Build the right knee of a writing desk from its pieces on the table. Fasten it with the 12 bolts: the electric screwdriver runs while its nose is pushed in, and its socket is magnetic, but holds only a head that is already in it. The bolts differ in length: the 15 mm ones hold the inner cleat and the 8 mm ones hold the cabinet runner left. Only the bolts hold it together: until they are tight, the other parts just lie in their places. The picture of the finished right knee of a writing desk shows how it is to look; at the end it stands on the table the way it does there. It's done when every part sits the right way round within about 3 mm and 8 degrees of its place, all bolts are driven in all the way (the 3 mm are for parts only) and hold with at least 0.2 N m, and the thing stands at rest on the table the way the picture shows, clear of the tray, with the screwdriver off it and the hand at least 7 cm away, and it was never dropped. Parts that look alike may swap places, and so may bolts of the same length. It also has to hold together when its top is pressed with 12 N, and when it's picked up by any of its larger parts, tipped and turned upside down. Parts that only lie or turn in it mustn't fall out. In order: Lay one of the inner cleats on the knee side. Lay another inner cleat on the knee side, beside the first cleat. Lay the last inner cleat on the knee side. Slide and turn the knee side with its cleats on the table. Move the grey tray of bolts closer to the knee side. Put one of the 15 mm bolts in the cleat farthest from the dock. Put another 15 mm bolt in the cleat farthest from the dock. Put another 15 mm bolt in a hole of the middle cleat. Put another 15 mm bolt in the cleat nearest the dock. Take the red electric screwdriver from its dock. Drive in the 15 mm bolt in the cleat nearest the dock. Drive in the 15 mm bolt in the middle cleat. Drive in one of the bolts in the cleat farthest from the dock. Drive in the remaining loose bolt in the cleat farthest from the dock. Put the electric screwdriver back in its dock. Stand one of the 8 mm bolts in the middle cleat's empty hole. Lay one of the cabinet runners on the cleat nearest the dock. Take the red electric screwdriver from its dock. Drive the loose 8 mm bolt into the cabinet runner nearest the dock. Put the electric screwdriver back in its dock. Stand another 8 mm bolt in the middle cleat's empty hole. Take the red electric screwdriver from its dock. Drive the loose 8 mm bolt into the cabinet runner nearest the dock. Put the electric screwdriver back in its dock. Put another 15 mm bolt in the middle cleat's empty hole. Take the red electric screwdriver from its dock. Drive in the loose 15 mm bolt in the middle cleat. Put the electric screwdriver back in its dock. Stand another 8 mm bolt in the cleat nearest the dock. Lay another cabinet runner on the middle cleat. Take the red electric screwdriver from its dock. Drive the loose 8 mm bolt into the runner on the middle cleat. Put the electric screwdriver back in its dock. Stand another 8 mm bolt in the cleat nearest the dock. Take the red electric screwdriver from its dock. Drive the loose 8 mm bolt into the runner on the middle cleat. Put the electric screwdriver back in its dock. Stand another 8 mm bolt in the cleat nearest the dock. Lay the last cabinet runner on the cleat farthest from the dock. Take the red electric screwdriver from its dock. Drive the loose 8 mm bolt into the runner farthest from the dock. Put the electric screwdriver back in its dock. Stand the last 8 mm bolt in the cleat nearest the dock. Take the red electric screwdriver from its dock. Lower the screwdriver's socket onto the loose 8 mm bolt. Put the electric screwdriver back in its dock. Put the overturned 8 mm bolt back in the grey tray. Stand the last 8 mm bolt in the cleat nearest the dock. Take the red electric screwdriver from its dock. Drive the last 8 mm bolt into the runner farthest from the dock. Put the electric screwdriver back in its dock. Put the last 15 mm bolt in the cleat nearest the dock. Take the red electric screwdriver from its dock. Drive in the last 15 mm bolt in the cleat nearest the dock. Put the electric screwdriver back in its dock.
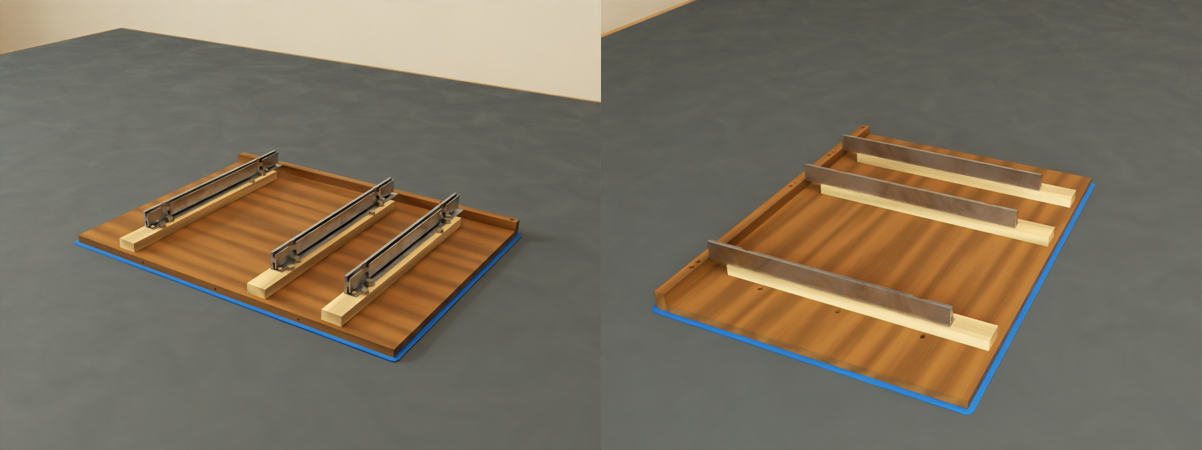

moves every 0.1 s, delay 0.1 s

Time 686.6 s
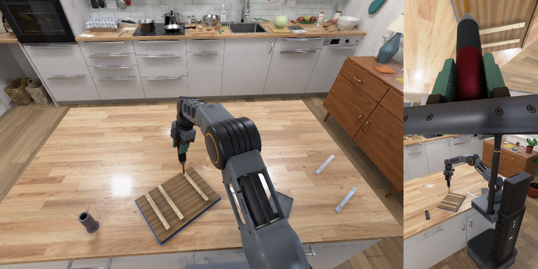C543 R478651392479597484562500422035e516575325

R505501504
hold
hold
hold
hold
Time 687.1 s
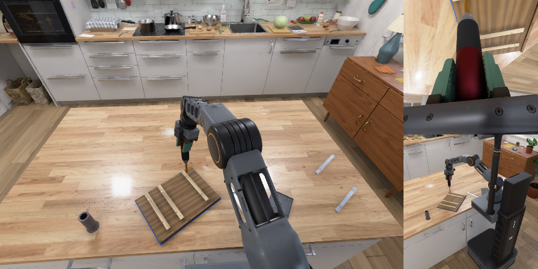C543 R480652394480597484562500422035e517576326

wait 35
R499499499
R497501497
R496502496
R496503496
R498503497
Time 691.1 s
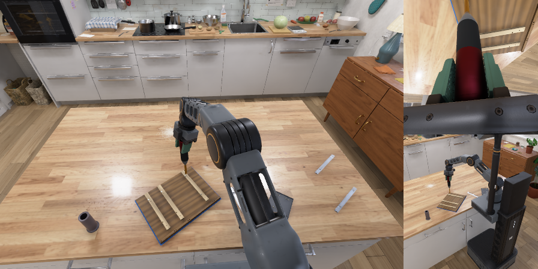C543 R479653393480597484562500422035e517576326

R500503498
R501502499
R500501500
R500501500
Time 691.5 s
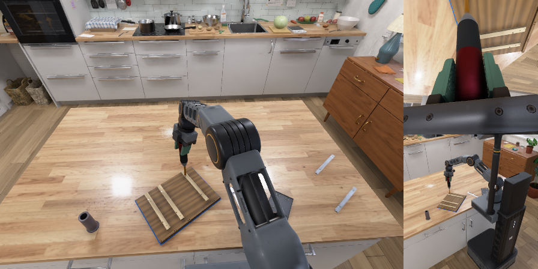C543 R478655392479597484562500422035e516576326

hold
R500500500
R500499500
hold
